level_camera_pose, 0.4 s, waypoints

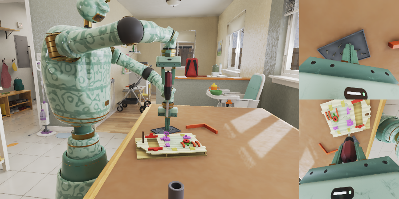R 89 108 940, 0 100 0, -99 0 -11, 34. L 105 395 1098, 0 100 0, 99 0 -13, 1. Base. Camera 410, 0 20 98, 100 0 0
R522527485500600500401500489034 L526599524500600500599500487001 B500500500

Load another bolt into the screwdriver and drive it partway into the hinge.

R522527485500600500401500489024 L526598525500600500599500487000
